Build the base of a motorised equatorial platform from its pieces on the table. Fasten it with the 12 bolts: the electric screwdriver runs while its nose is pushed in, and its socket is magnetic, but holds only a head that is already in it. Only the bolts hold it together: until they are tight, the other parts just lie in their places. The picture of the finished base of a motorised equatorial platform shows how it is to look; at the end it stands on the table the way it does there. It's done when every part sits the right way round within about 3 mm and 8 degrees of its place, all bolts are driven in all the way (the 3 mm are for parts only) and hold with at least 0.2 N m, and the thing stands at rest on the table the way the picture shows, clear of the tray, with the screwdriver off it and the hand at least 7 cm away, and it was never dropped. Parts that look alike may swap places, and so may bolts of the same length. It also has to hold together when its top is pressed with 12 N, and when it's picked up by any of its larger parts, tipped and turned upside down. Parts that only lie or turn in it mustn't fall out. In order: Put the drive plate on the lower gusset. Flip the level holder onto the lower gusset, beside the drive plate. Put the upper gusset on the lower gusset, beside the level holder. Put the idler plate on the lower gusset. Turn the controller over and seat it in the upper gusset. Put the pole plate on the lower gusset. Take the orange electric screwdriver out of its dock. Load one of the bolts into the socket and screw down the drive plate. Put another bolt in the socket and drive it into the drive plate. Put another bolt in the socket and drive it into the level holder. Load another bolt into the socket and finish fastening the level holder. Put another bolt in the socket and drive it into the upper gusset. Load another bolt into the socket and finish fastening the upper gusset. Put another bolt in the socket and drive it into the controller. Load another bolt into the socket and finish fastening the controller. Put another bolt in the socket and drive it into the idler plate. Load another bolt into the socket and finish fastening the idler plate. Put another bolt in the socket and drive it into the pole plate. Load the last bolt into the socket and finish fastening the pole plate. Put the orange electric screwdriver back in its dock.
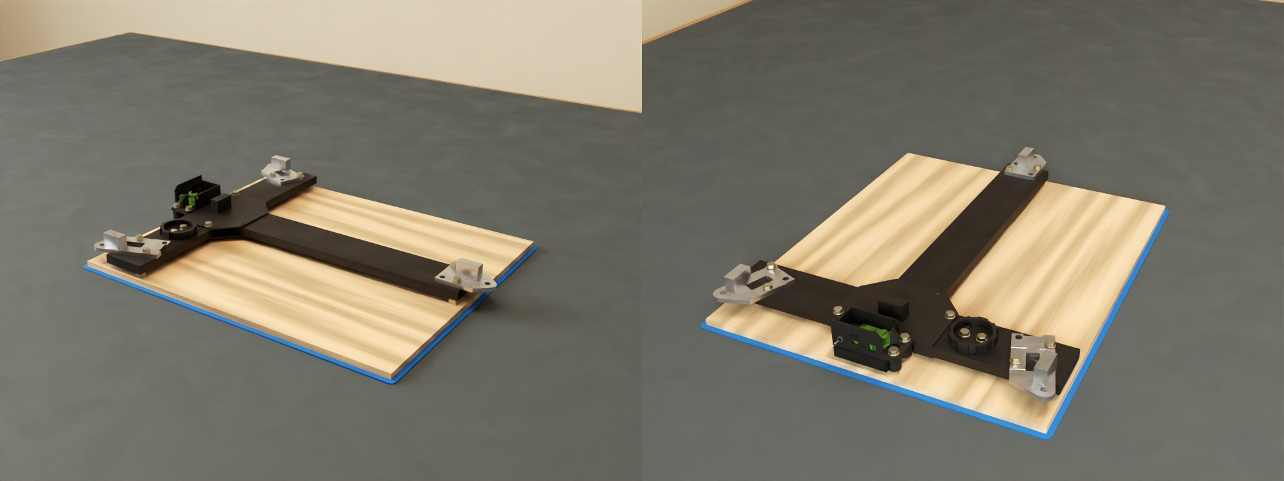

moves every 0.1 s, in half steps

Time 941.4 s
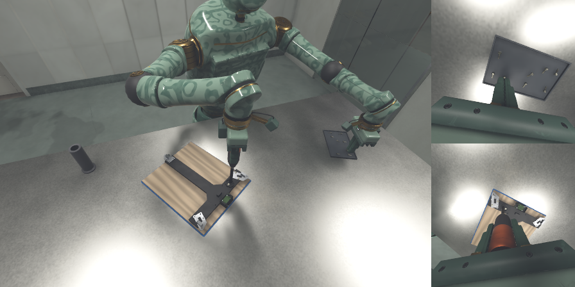C547 R513623352499600499500499400036e449586380 L630661392500600500502500600002e622618462

hold
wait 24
R501504502 L498494501
R500490500 L498482501
R501474502 L495468503499498502500
R501454504 L478458510498492509500
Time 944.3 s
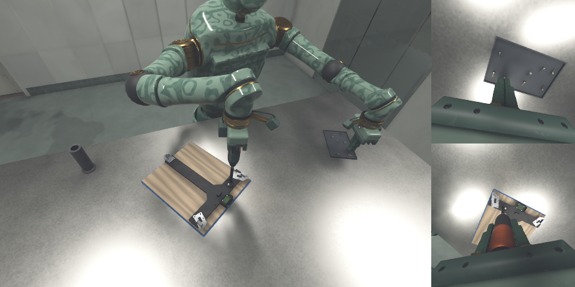C547 R513621352499600500500500400036e450584380 L629658392499600499502501600002e623616462

R505438509499502498500 L459454517495488514500
R517444524507506494500 L439462527493482520500
R530456542512510491500 L423468535493476527500
R546468562517514485500 L417470537492474531500
R553478575520516482500 L414468535492476531500
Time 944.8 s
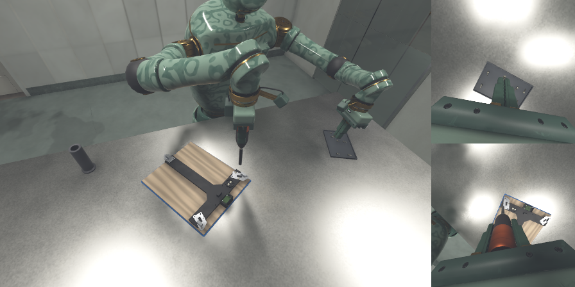C547 R520608361507599508493508401036e452576382 L612647399481598490482507598002e631617472

R556482578522518482500 L412472534492476531500
R557484580522518482500 L410476535492474531500
R559490581522518482500 L410482536492474531500e510538537
R559494581524518481500 L411486538492474531500
R559498580524518481500 L411488538492474531500
